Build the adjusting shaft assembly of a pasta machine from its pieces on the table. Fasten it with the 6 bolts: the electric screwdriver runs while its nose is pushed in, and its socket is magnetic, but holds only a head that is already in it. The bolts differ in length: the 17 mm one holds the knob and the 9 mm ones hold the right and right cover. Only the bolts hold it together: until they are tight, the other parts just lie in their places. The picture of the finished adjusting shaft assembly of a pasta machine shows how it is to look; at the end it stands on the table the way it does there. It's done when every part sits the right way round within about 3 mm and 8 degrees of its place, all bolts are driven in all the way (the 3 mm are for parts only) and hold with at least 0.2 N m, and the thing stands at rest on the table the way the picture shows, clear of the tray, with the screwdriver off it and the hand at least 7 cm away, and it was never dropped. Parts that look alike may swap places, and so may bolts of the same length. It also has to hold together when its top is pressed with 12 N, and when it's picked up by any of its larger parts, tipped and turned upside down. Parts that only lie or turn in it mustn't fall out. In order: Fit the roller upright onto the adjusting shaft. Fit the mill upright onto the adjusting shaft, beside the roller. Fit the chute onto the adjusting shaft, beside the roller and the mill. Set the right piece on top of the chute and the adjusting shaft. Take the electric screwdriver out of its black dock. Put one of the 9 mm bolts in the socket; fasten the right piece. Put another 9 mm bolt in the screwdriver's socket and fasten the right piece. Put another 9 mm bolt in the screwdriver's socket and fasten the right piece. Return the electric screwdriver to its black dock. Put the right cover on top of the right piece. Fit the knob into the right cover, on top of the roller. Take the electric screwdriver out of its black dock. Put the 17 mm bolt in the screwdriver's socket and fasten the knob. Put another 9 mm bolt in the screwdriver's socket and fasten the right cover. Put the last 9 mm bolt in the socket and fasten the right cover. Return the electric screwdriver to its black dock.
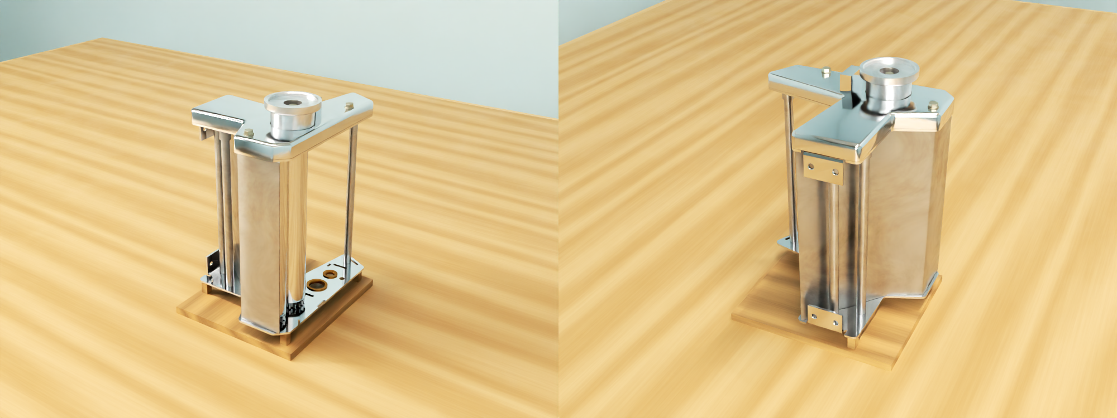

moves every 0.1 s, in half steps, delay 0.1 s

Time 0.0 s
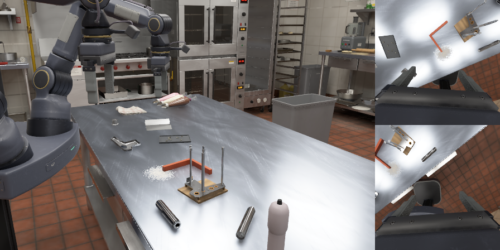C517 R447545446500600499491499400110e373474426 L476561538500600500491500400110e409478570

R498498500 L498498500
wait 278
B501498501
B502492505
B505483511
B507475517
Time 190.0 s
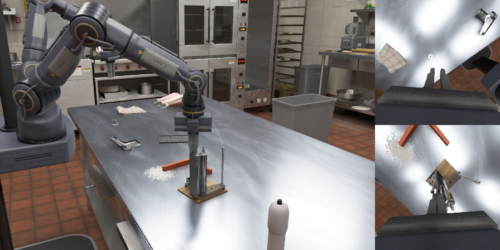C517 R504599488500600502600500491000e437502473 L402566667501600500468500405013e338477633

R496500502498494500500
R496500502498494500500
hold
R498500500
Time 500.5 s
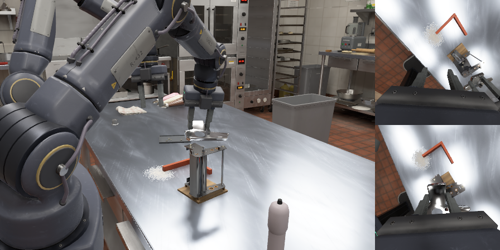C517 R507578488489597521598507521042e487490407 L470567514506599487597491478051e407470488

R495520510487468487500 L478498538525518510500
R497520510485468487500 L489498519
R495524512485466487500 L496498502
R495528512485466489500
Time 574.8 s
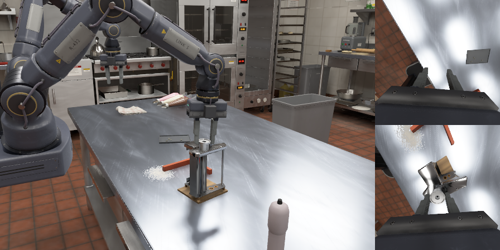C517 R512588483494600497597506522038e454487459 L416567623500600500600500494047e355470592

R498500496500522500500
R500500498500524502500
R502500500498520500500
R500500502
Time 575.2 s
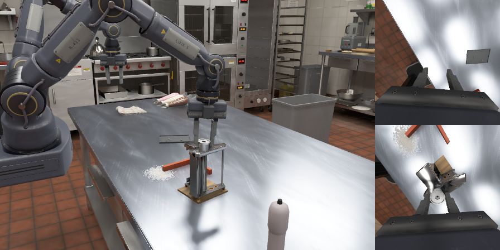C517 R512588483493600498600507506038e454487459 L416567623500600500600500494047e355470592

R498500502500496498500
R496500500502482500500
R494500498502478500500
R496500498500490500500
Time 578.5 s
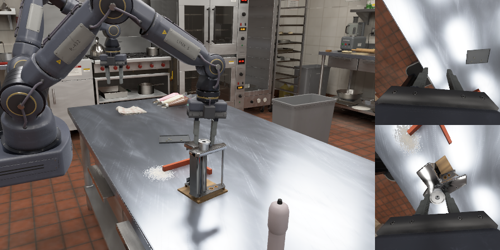C517 R511588483493600498598507516038e454488458 L416567623500600500600500494047e355470592

R498500496
R500500498500506500500
R500500500500518500500
R498500502500524500500
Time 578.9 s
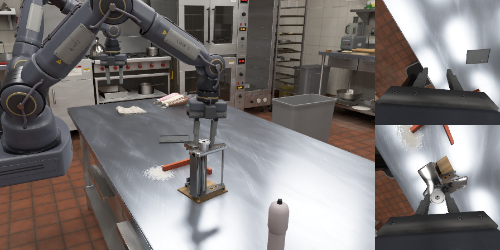C517 R512588483493600498598507517038e454488458 L416567623500600500600500494047e355470592

R496500502500526498500
R494500500500518498500
R494500498502504500500
R498500496502490502500
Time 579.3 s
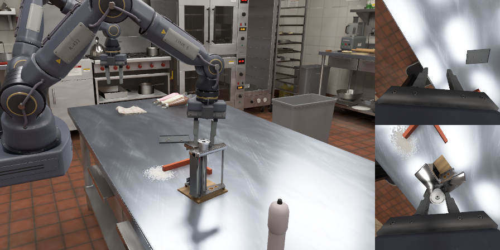C517 R511588483494600498600506504038e454487458 L416567623500600500600500494047e355470592

R502500496500478502500
R502500498498482500500
R498500500500494500500
R498500500500502498500
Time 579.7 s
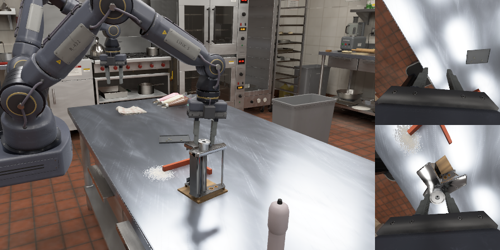C517 R511588483493600498599507515038e454488458 L416567623500600500600500494047e355470592

hold
hold
hold
hold
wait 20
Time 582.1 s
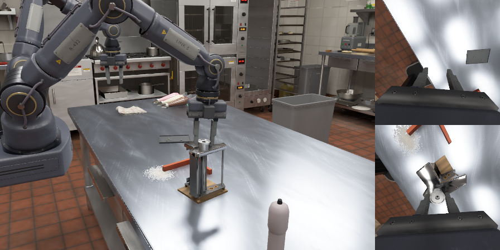C517 R511588483494600498599506514038e454488458 L416567623500600500600500494047e355470592

R498500500492500501500
R496500502486500499500
R496500500488500499500
R496500498494498500500
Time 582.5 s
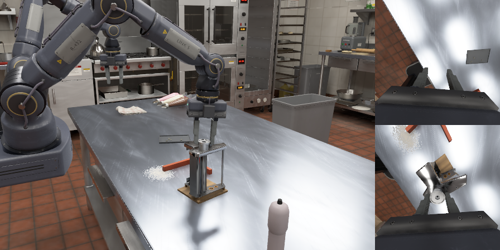C517 R511588484494600493599507513038e454488460 L416567623500600500600500494047e355470592

R498500498500490502500
R500500498500482502500
R500500500
R498500502500498500500
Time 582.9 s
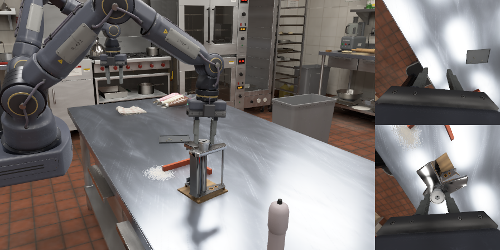C517 R511588484494599490598508520038e455488461 L416567623500600500600500494047e355470592

R496500500500512498500
R494500500500522498500
R496500496500526500500
R498500496500522500500
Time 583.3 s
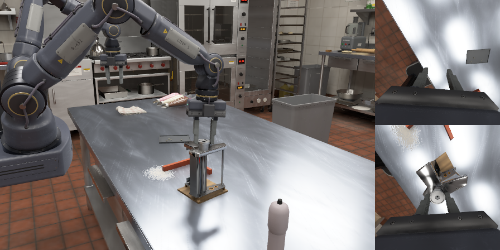C517 R511588484494599490599507514038e454488462 L416567623500600500600500494047e355470592

R500500498
R500500500500498500500
R498500502500484502500
R496500504500478500500
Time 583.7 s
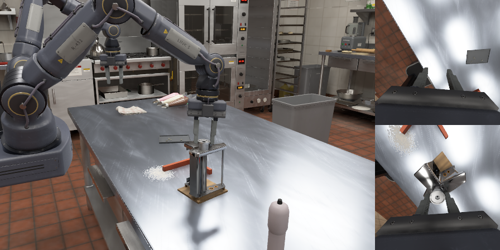C517 R511588484493599490600507505038e455488462 L416567623500600500600500494047e355470592

R496500502
R498500500502498500500
R498500498502504502500
hold
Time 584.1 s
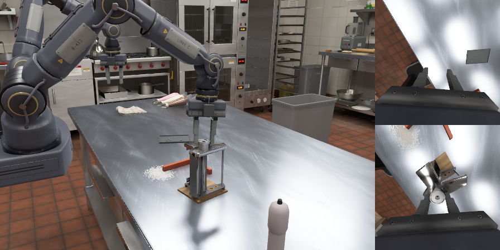C517 R511588484494599490599507514038e455488462 L416567623500600500600500494047e355470592

hold
hold
Re503504490
hold
hold
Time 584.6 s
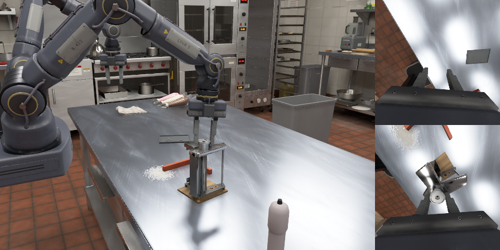C517 R511588484494599490599508513038e455488461 L416567623500600500600500494047e355470592

hold
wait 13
R498500498500500498500
R496500498497500492500
R496500498495500486500
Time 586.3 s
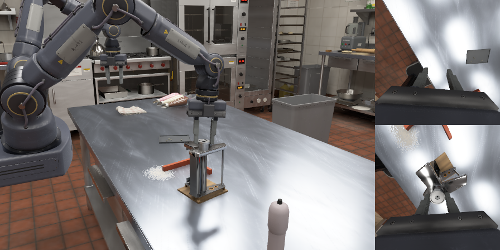C517 R511588484496599490599505513038e454488460 L416567623500600500600500494047e355470592

R498500498497500488500
R500500498498498494500
R500500500500490500500
R498500500500482500500
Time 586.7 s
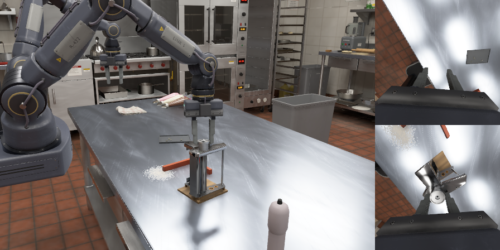C517 R511588484501599488599501514038e453486461 L416567623500600500600500494047e355470592

R498500498500486500500
R498500496500498500500
R500500496500512500500
R502500496500522500500
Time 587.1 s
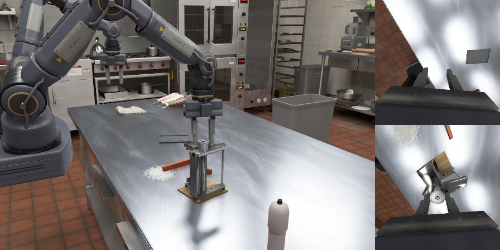C517 R511588484502599488598501520038e453486460 L416567623500600500600500494047e355470592

R502500498500524500500
R500500502500522498500
R496500502
R494500500500500498500
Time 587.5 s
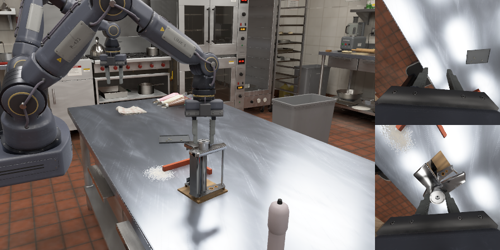C517 R511588484500599488600500504038e453486462 L416567623500600500600500494047e355470592

R496500496500486500500
R497500492500478502500
R498500494500486502500
R498500498500498500500
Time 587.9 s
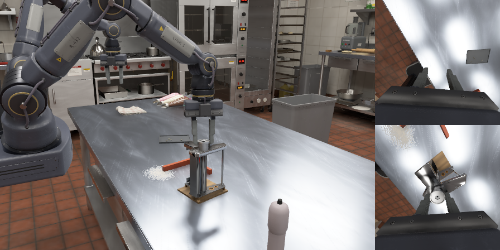C517 R511588484501599488599500514038e452486461 L416567623500600500600500494047e355470592

R498500500498504500500
hold
hold
hold
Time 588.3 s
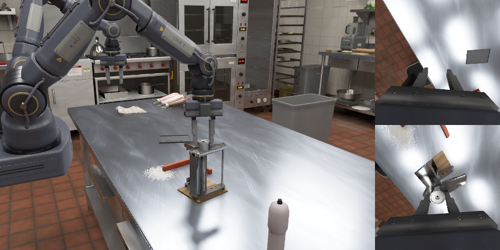C517 R511588484501599487599501513038e453486461 L416567623500600500600500494047e355470592

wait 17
R500500498
hold
hold
R498500500
R498500498500492500500
R500500496502482500500
R502500496502484500500
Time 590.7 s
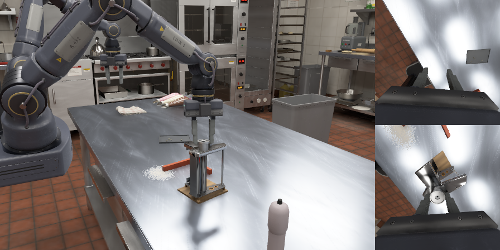C517 R511588484502599488598501519038e453486460 L416567623500600500600500494047e355470592

R502500498
R502500500498508500500
R500500502500520498500
R498500500500526498500
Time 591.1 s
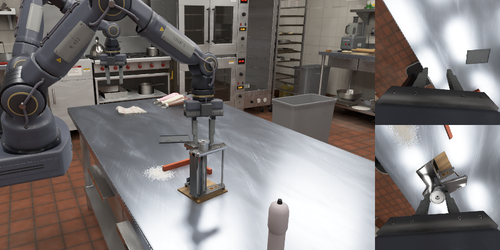C517 R511588484501599488598502518038e453486460 L416567623500600500600500494047e355470592

R494500498500526498500
R496500496
R500500494500502500500
R504500496500488502500
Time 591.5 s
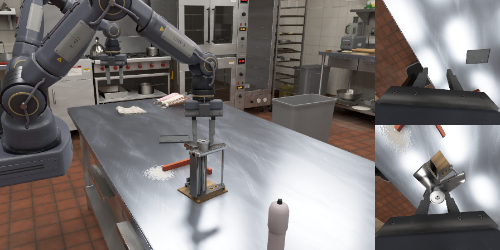C517 R511588484501599488600500504038e453486461 L416567623500600500600500494047e355470592

R504500500500478500500
R502500502
R500500500500496498500
R500500498
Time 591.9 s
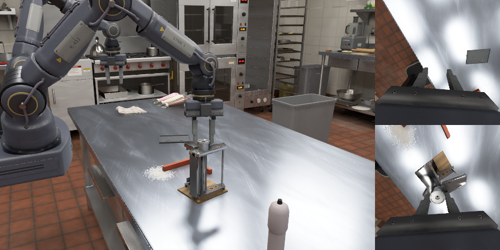C517 R511588484501599488599501514038e453486461 L416567623500600500600500494047e355470592

R500500498500502498500
hold
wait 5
R500500498500500500500
hold
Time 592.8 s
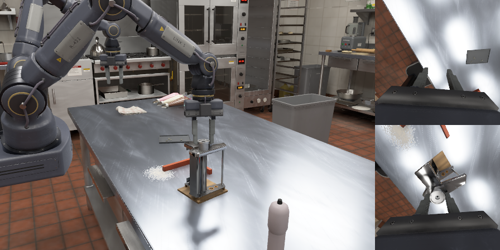C517 R511588484501599488599501513038e453486461 L416567623500600500600500494047e355470592

hold
hold
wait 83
L507500489
L526506468496504498500
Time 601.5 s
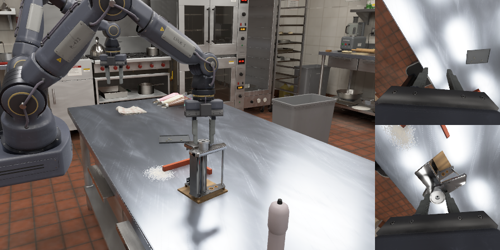C517 R511588484501599488599501513038e453486461 L416567623500600500600500494047e355470592

L544510445492510495500
L559514428487514493500
L567516417485514493500
L570516413485516491500
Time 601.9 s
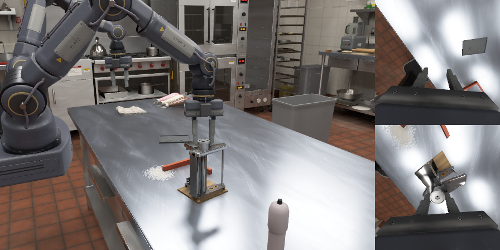C517 R511588484501599488599501513038e453486461 L428570609503600492599495486047e362471593

L568516413485518489500e539518515
L568514415483518487500
L570516415481520485500
L571516417483520485500
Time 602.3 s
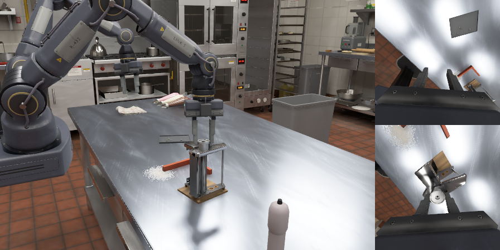C517 R511588484501599488599501513038e453486461 L440573594509598481596487476047e368474595

L570518413483520483500
L570516411481520481500
L569514417481520481500
L571514417483522479500
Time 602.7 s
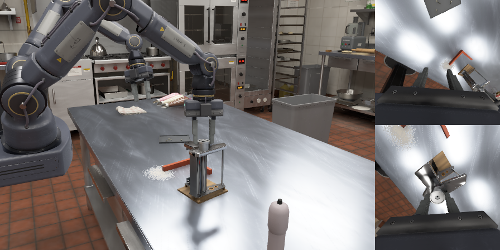C517 R511588484501599488599501513038e453486461 L455577576516593467589472465047e378479597

L570514415483522479500
L572514413482520477500
L572516415482520477500
L571516417482520475500
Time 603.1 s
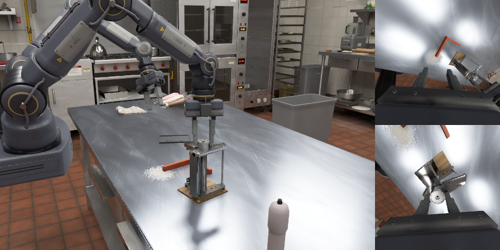C517 R511588484501599488599501513038e453486461 L470580559523585453578455457047e389488600

L569514417484518475500
L570510415484516475500e557570506
L570510413484516475500
L571512419484516475500
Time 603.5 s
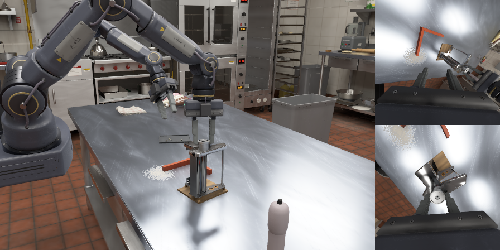C517 R511588484501599488599501513038e453486461 L486584539529573439562437453047e404504601

L571512417486516475500
L571512417488512477500
L569512417488512477500
L569512419488510477500
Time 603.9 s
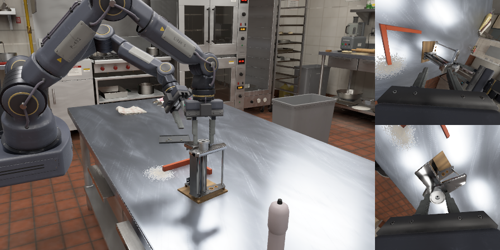C517 R511588484500599488599501513038e453486461 L501586522534562429545423454047e416519595

L569512421488510477500
L569512421491508479500
L563514426493506480500
L552512436495504484500
